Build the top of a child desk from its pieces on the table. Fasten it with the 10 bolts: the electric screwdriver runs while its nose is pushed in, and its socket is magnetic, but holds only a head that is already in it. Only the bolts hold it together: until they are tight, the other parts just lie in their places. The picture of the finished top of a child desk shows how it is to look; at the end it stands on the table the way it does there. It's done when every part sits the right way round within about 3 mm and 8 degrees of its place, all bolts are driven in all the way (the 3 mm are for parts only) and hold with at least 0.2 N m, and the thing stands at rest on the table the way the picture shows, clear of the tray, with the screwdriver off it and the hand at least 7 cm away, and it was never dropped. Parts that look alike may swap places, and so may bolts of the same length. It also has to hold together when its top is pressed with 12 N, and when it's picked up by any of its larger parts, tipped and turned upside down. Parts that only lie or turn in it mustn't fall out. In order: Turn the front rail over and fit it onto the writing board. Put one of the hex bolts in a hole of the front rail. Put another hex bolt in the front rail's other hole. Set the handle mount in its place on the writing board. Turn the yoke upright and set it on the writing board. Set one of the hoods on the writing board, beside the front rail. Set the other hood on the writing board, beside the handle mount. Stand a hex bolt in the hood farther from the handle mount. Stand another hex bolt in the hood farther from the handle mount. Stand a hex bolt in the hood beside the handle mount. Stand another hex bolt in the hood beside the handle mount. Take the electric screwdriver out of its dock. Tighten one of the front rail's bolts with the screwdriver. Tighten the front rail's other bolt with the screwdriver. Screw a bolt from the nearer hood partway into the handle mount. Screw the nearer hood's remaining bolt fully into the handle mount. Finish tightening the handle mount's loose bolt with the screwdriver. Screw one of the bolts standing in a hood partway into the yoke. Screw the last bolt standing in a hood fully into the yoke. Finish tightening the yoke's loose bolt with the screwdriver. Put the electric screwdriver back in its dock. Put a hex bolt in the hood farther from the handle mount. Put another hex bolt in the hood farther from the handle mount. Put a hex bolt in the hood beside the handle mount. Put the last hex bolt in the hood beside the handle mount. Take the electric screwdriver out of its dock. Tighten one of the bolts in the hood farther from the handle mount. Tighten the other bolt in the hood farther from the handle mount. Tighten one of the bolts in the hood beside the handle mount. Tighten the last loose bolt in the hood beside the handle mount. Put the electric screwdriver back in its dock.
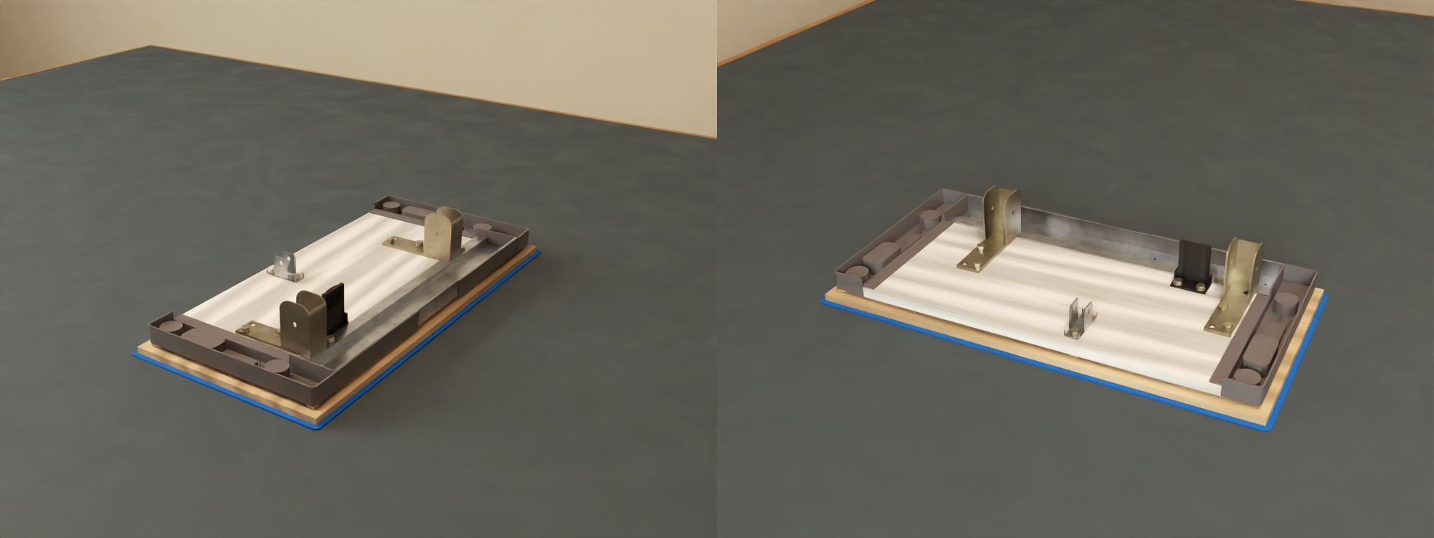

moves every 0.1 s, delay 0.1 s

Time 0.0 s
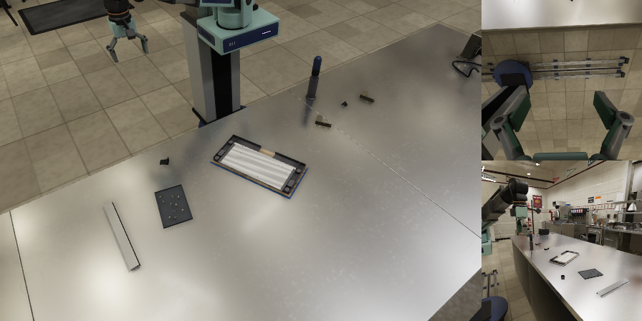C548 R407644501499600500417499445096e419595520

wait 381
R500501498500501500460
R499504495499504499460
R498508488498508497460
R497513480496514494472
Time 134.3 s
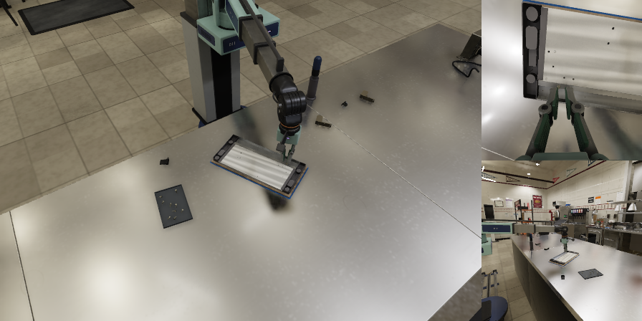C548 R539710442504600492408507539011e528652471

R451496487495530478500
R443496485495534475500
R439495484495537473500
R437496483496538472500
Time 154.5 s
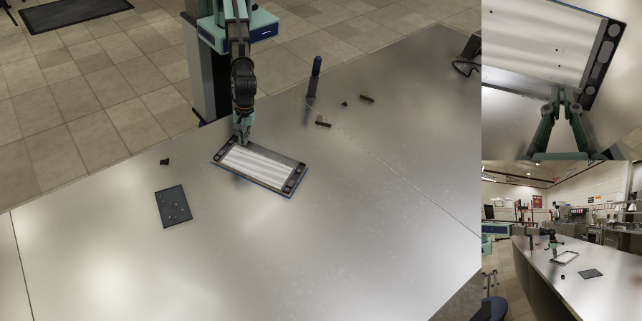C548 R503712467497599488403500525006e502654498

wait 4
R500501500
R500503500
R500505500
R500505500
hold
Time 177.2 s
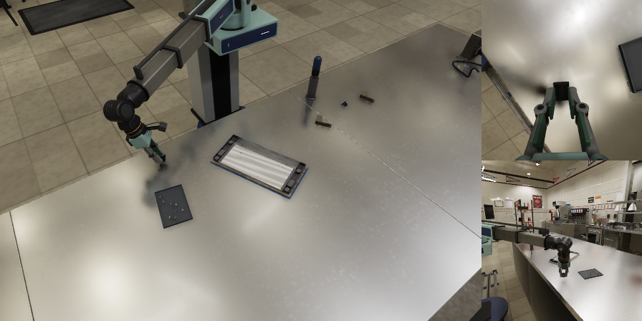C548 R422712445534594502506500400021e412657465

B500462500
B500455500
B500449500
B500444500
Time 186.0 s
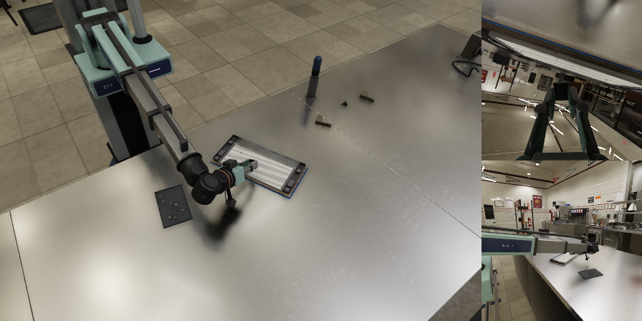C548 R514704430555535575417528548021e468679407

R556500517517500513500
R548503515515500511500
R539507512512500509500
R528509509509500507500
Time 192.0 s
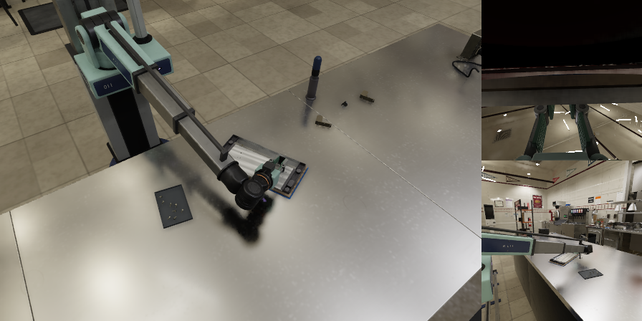C548 R535711437550527582415500552021e490690409

hold
hold
hold
hold
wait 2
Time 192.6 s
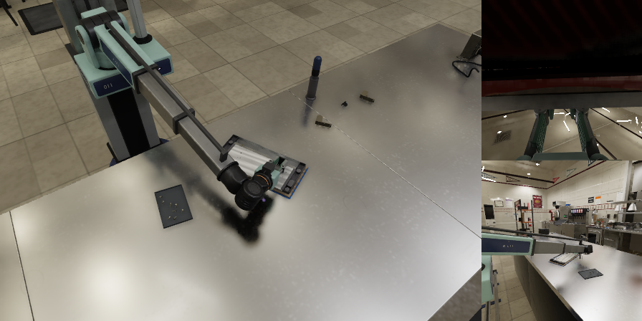C548 R535711437550528582415500552021e490689409

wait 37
R500501500
R500503500
R500505500
R500505500
hold
R500500500
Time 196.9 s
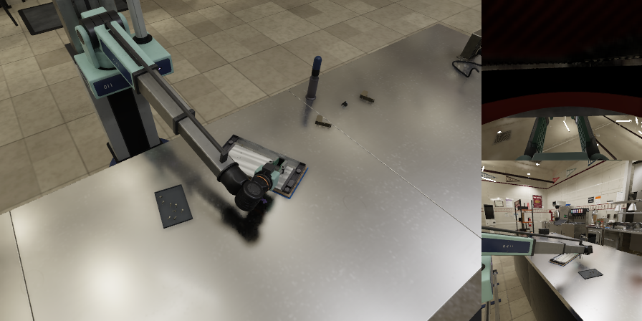C548 R535712437550528582415500552021e490691409

hold
hold
hold
hold
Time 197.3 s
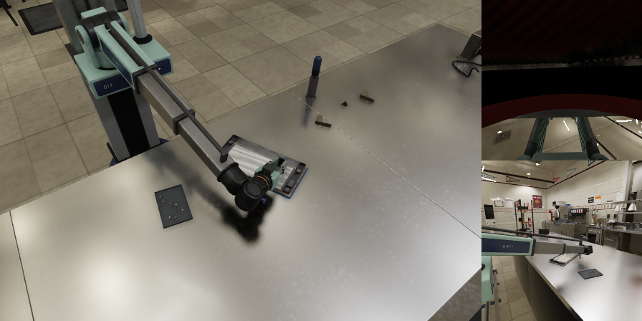C548 R535712437550528582415500552021e490691409

hold
hold
hold
hold
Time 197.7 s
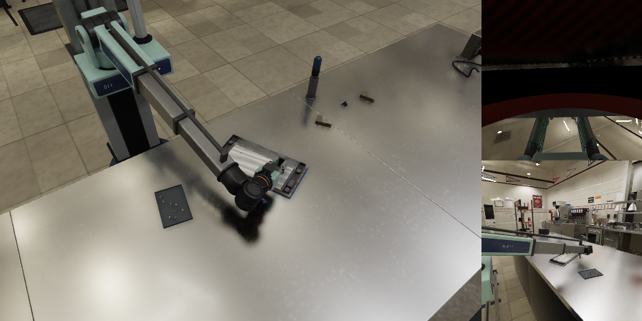C548 R535712437550528582415500552021e490691409

hold
hold
R500500500500500500514
R500500500500500500508
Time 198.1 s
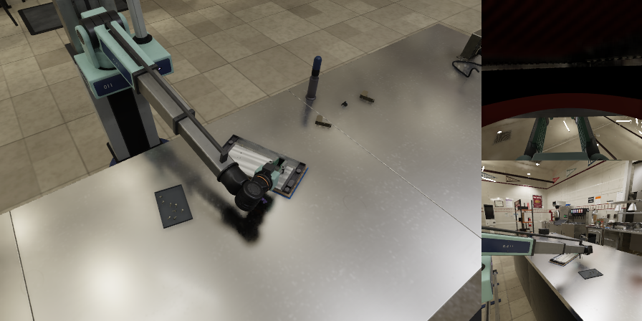C548 R535712437550528582415500552021e490691409

hold
hold
hold
R500498500
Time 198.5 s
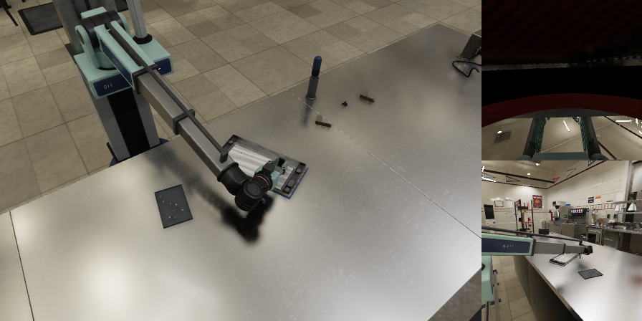C548 R535712437550528582415500552029e490691409

R500496500
R500491500
R500487500
R500486500
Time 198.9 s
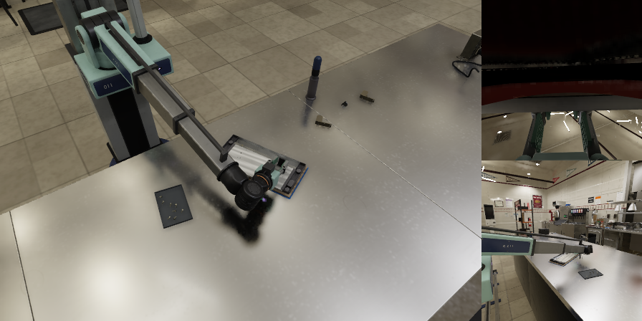C548 R535710437550528582415500552029e490688409

R500489500
R500493500
hold
hold
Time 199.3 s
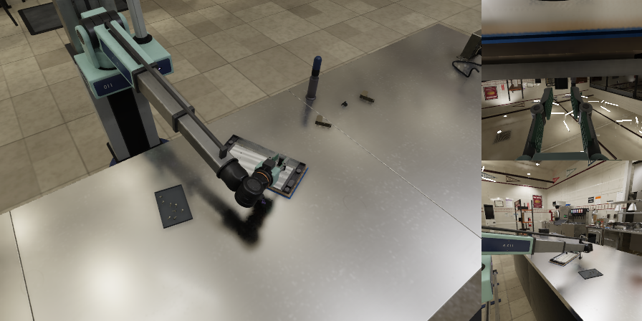C548 R535707437550528582415500552029e490686409

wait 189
R500499500
R500494500
R500486500
R500474500
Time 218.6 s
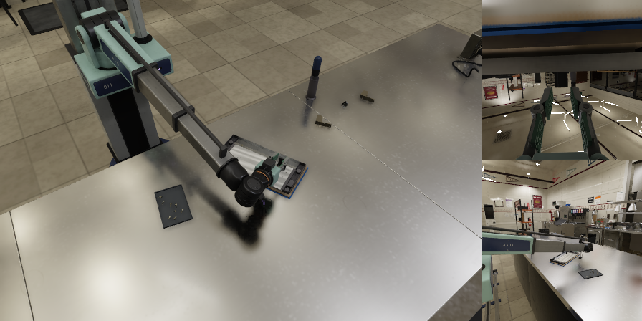C548 R535706437550528582415500552029e490684409

R500463500
R500452500
R500446501
R500442501
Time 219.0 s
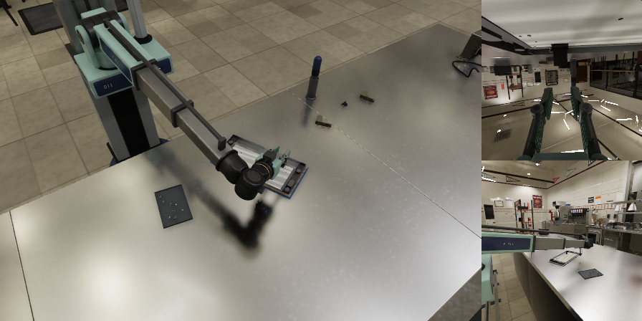C548 R535691437550528582415500552029e490671409

R500441501
R500441500
R500443500
R500448500
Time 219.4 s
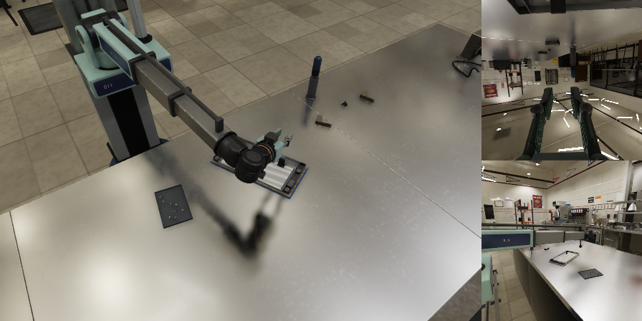C548 R535671437550528582415500552029e490653409

R500456500
R500467500
R500477500
R500488500
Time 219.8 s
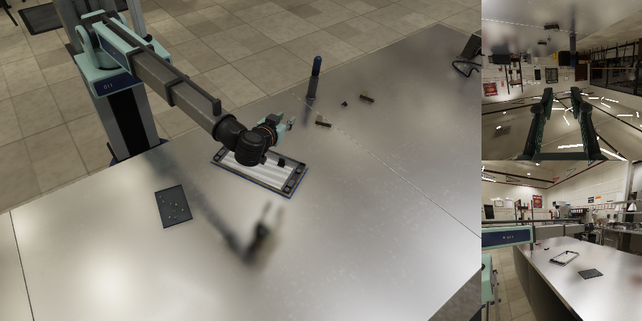C548 R535659437550528582415500552029e490642409

hold
hold
hold
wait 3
B500501500
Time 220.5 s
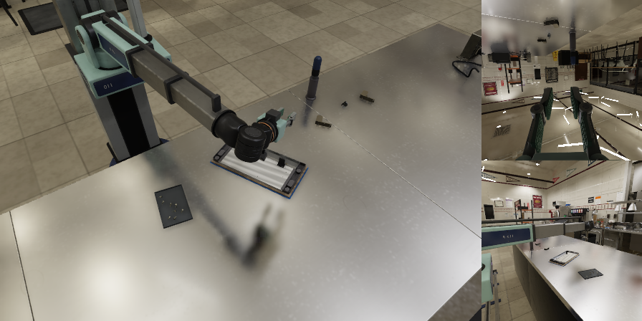C548 R535657437550528582415500552029e490641409

B500504500
B500507500
R501500500 B500512500
B500516500
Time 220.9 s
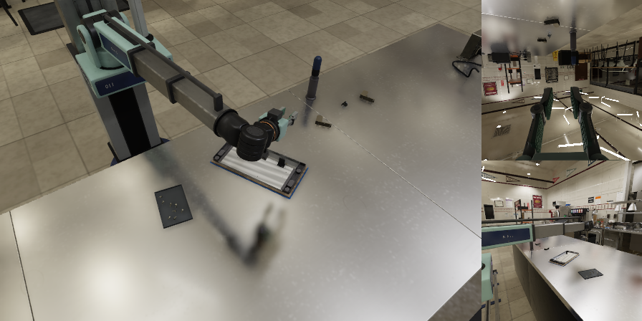C548 R538657439550528582415500552029e492641411

B500520500
B500523500
B500527500
B500531500
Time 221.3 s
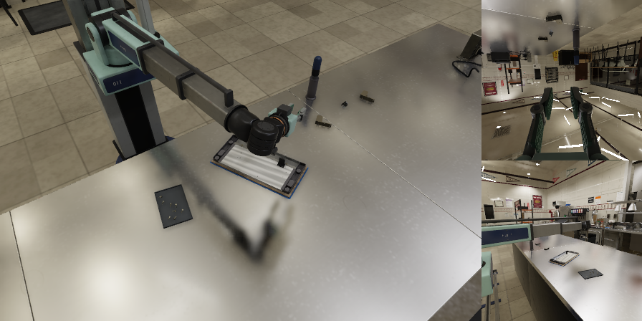C548 R546657444550528582415500552029e501641416

B500535499
B500539499
B500542500
B500545500
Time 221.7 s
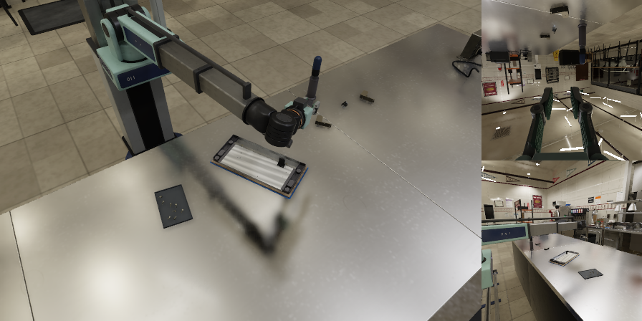C548 R559657453550528582415500552029e514641425

B499548500
B499552500
B500555500
B500558499
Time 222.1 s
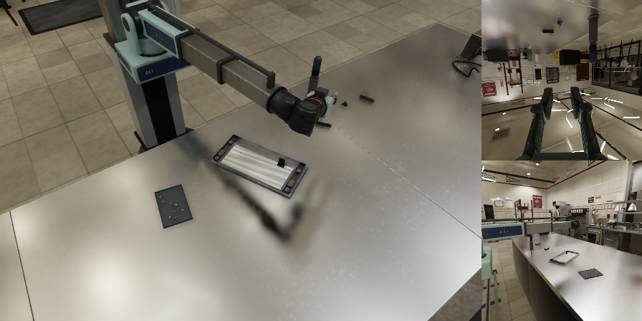C548 R578657465550528582415500552029e532641437

B500560499
B500562500
B499564500
B499567499
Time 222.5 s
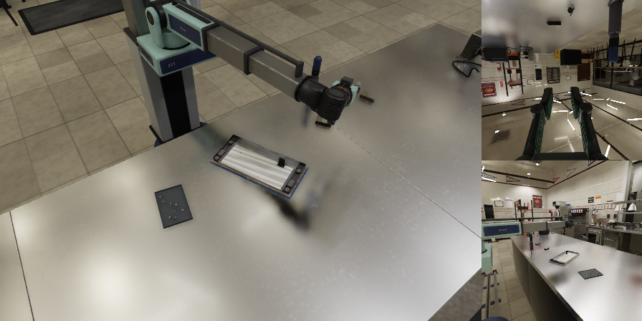C548 R599657479550528582415500553029e554641452

B500569499
B500571500
B499572500
B499573500
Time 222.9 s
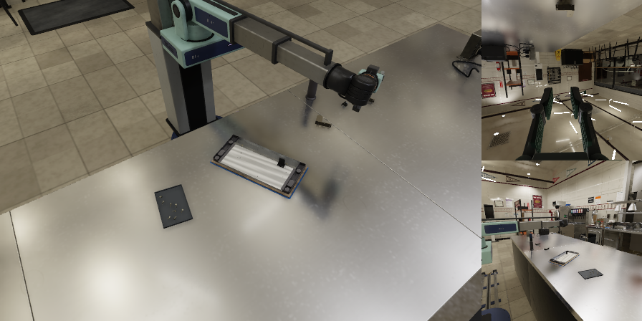C548 R628657499551528582415500553029e579641469

B500574499
B500576499
B499577499
B499577500
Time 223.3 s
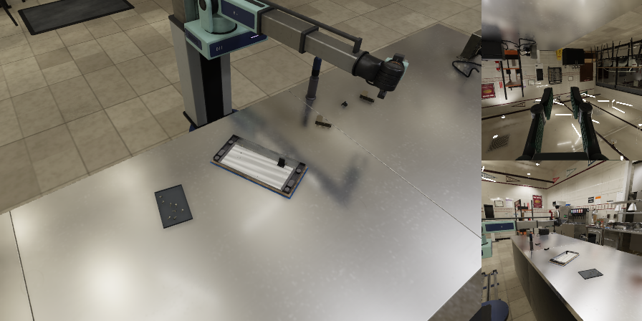C548 R651657514551528582415500553029e605641487

B499577500
B499577500
B499577499
B499576499
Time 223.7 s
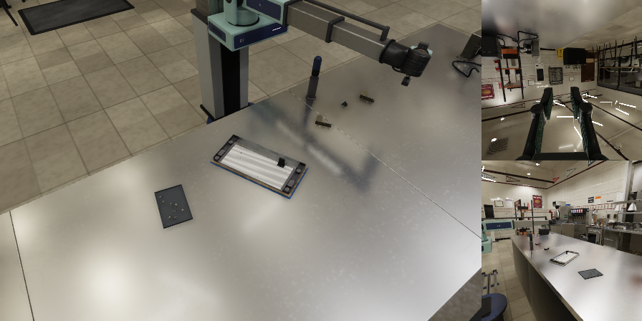C548 R678657532551528582415500553029e633641505

B500576499
B499575500
B498574500
B499573500
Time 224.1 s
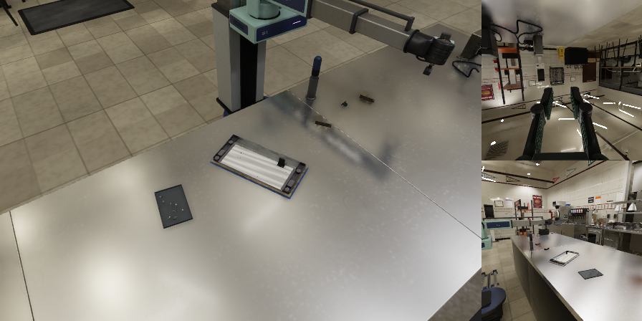C548 R705657551551528582415500553029e659641523

B500572499
B499570499
B499568500
B499566500
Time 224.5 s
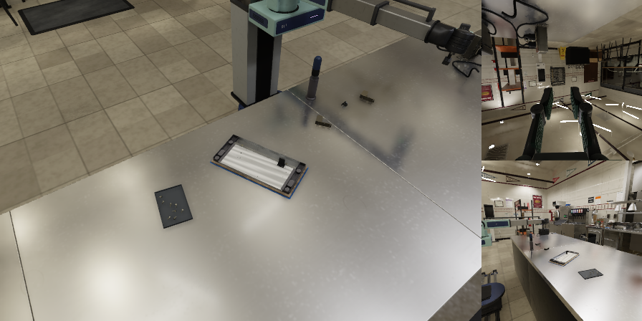C548 R730656567551528581415500553029e684641540

B499564500
B499562499
B499560499
B500557500
